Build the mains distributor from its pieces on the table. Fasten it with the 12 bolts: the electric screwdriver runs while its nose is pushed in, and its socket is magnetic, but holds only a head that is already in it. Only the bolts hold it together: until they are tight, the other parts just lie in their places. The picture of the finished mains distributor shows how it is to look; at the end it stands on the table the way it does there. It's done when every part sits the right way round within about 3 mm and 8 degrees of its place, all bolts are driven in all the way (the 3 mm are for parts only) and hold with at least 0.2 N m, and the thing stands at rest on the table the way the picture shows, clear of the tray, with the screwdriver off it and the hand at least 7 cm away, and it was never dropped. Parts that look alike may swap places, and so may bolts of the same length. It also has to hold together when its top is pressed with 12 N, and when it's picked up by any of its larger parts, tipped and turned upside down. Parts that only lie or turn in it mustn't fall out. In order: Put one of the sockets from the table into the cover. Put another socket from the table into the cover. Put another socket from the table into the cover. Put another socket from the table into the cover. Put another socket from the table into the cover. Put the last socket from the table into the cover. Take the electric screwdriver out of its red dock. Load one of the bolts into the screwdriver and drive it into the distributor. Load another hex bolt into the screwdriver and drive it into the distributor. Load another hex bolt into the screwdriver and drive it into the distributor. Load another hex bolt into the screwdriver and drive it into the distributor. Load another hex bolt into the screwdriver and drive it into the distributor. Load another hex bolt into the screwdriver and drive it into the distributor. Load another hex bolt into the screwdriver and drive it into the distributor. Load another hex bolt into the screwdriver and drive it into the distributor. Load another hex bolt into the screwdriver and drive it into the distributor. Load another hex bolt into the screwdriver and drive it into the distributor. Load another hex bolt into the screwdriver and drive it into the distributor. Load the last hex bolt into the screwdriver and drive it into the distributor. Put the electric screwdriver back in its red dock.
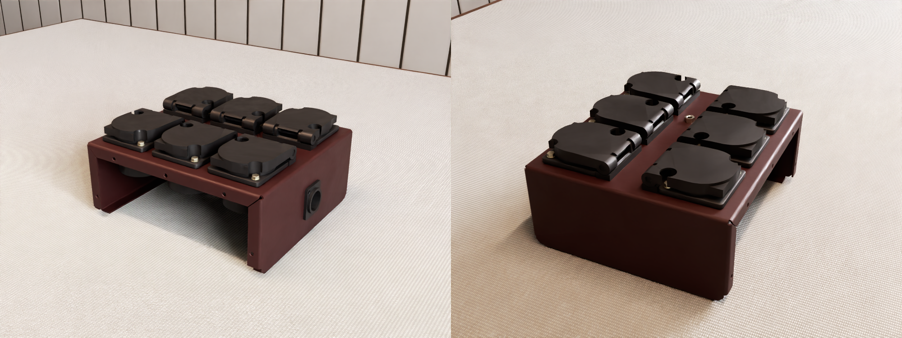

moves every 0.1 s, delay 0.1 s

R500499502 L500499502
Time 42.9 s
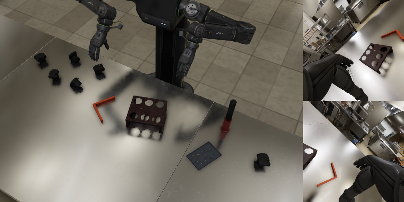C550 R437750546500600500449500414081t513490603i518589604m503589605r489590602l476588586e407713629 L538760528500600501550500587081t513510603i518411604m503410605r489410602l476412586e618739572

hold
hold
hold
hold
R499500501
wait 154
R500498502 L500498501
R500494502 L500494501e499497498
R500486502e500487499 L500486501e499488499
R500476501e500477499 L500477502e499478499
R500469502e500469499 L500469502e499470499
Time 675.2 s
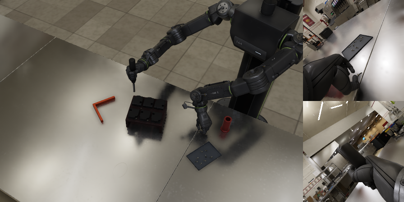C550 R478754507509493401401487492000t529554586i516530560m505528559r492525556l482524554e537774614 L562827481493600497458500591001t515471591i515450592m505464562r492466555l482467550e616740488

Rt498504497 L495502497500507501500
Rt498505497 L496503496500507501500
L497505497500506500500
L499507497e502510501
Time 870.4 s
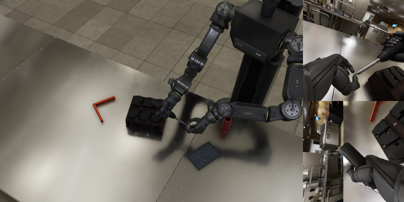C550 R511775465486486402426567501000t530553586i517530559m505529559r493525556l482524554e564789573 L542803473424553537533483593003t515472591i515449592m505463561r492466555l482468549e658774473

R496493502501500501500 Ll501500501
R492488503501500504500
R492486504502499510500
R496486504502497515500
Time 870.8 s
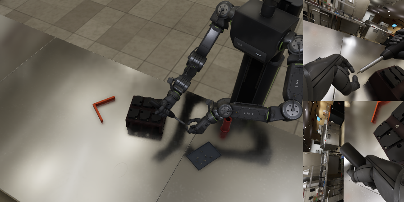C550 R509773465486486402424565502000t530553586i517530559m505529559r493525556l482524554e563788572 L542804473424553537533483593003t515472591i515449592m505463562r492466555l483468550e659774473

R500486505503497520500
R501486505502496523500
R502486505503496525500
R502486505503496525500
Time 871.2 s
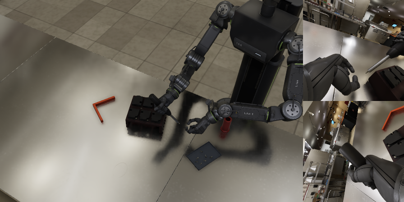C550 R509769467493487401411546500000t530553586i517530559m505529559r493525556l482524554e560788575 L542804473424553537533483593003t515472591i515449592m505463562r492466555l483468550e659774473

R502485505503496525500i500508488e490497510
R502485505502496524500
R502485505502496524500
R502486505502496524500e489496509
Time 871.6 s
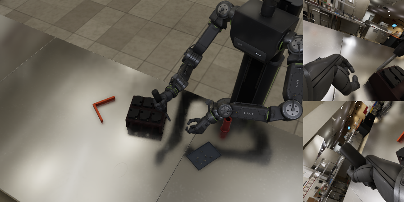C550 R509764468501489401402519497000t530553586i516530559m505529559r493525556l482524554e557788578 L542804473424553537533483593003t515472591i515449592m505463562r492466555l483468550e659774473

R502488505503497523500t498503499i501508488
R502490505503497521500
R502499504502498515500
R502507503501498510500t498504498
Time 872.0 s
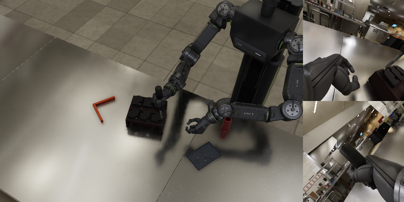C550 R510761469507493400400493493000t529553587i516530559m505529559r493525556l482524554e554787581 L542804473424553537533483593003t515472591i515449592m505463562r492466555l483468550e659774473

R501510502
R501507501
Rt499504497
R502501500
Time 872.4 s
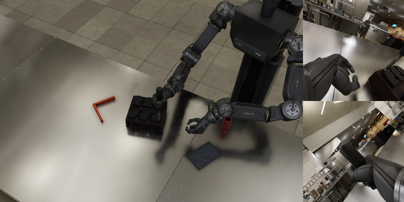C550 R510764469509494401401487492000t529554586i516530560m505529559r493525556l482524554e556788582 L542804473424553537533483593003t515472591i515449592m505463562r492466555l483468550e659774473

Ri502507488
Rt498504497
hold
Rt499502499
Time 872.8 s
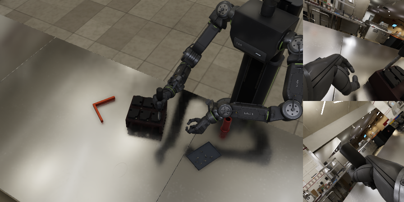C550 R510764469509494401401487492000t530553586i517530559m505529559r493525556l482524554e556789582 L542804473424553537533483593003t515472591i515449592m505463562r492466555l483468550e659774473

Rt500501500
hold
hold
hold
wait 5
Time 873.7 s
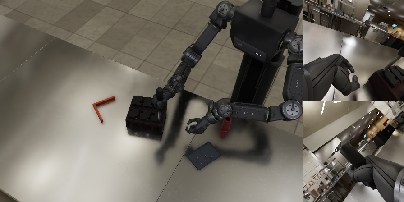C550 R510764469509494401401487492000t530553586i517530559m505529559r493525556l482524554e556789582 L542804473424553537533483593003t515472591i515449592m505463562r492466555l483468550e659774473

hold
hold
Ri501508487
hold
Rr498512487
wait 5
Rr499512487
Rm501509489
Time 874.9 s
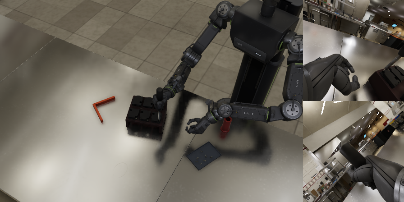C550 R510764469509494401401487492000t530553586i517530559m505529559r492525556l482524554e556789582 L542804473424553537533483593003t515472591i515449592m505463562r492466555l483468550e659774473

hold
Rm500509489
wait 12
Ri500508488
hold
Rm499509489
Rl499510484
Rt498502499
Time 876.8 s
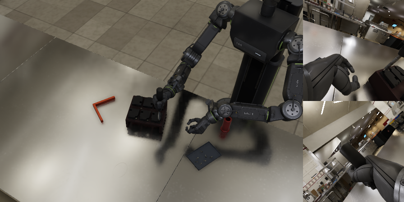C550 R510764469509494401401487492000t530553586i516530559m504529559r493525556l482524554e556789582 L542804473424553537533483593003t515472591i515449592m505463562r492466555l483468550e659774473

Rt498503499i501508488
Rt498503498
Rm500509489
Rt499504498
Ri502507487
Rt499504498
hold
Rt499502499
Rm500509489
Rt499501499
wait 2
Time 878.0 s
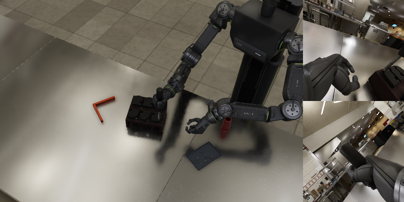C550 R510764469509494401401487492000t530553587i517530559m505529559r493525556l482524554e556789582 L542804473424553537533483593003t515472591i515449592m505463562r492466555l483468550e659774473

Rl500511485
Ri501508488
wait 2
R501501502
R501504502
R502507503
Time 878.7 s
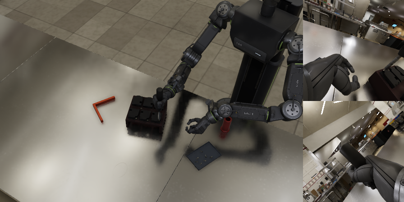C550 R510765469509494401401487492000t530553586i517530559m505529559r493525556l483524554e556789582 L542804473424553537533483593003t515472591i515449592m505463562r492466555l483468550e659774473

R502508502
R501506502
R501504501
Rl499510485
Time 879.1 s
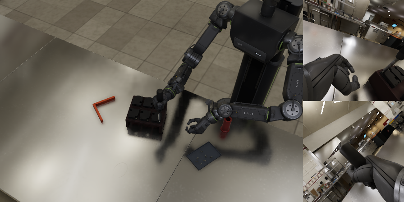C550 R510767470509494401401487492000t530553586i517530559m505529559r493525556l483524554e558790582 L542804473424553537533483593003t515472591i515449592m505463562r492466555l483468550e659774473

R501501501
hold
R501500501
R501500501
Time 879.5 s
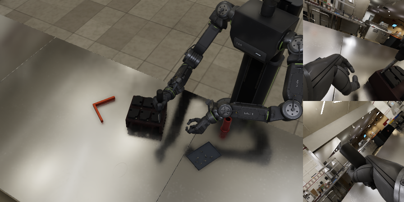C550 R510768470509493401401487492000t530553586i517530559m505529559r493525556l482524554e559791582 L542804473424553537533483593003t515472591i515449592m505463562r492466555l483468550e659774473

R500501501
hold
hold
hold
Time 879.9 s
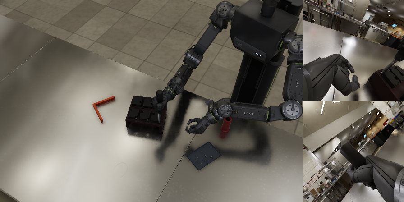C550 R510769470509493401401487492000t530553586i517530559m505529559r493525556l482524554e559791581 L542804473424553537533483593003t515472591i515449592m505463562r492466555l483468550e659774473

Rl499510485
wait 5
R501499502
R502500502
R502501502
R502502501
R501502500
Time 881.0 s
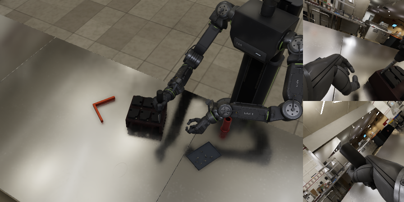C550 R510769470509493401401487492000t530553586i517530559m505529559r493525556l482524554e560791582 L542804473424553537533483593003t515472591i515449592m505463562r492466555l483468550e659774473

R501503500
R501503500
R501503500
R500504500 L500500501
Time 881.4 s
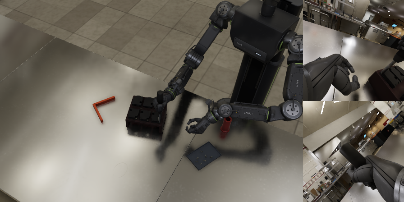C550 R511770470509494401401487492000t530553586i517530559m505529559r493525556l482524554e560791581 L542804473424553537533483593003t515472591i515449592m505463562r492466555l483468550e659774473

hold
hold
hold
R500502501
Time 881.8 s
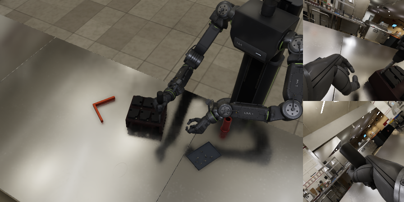C550 R511771469509495401401487492000t530553586i517530559m505529559r493525556l482524554e560791581 L542804473424553537533483593003t515472591i515449592m505463562r492466555l483468550e659774473

Rm500509489
R500503501
hold
hold
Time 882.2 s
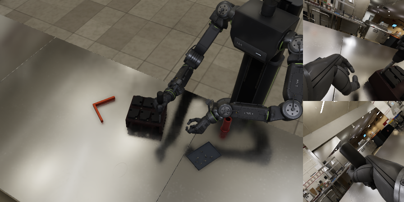C550 R511771469509495401401487492000t530553586i517530559m505529559r493525556l482524554e560791581 L542804473424553537533483593003t515472591i515449592m505463562r492466555l483468550e659774473

hold
R499502502
hold
R499503502
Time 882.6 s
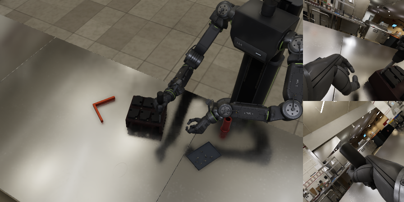C550 R511771469509495401401487492000t530553586i517530559m505529559r493525556l482524554e560791581 L542804473424553537533483593003t515472591i515449592m505463562r492466555l483468550e659774473

hold
hold
R499503502
hold
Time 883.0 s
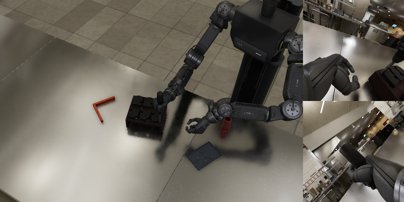C550 R511771469509495401401487492000t530553586i517530559m505529559r493525556l482524554e560791581 L542804473424553537533483593003t515472591i515449592m505463562r492466555l483468550e659774473

hold
hold
hold
R499504501
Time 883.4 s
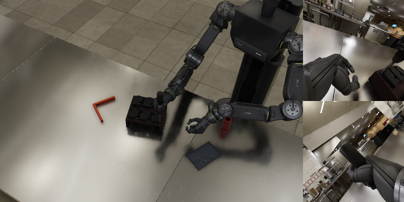C550 R511771469509495401401487492000t530553586i517530559m505529559r493525556l482524554e560791581 L542804473424553537533483593003t515472591i515449592m505463562r492466555l483468550e659774473

hold
hold
Ri500508488r498512488
hold
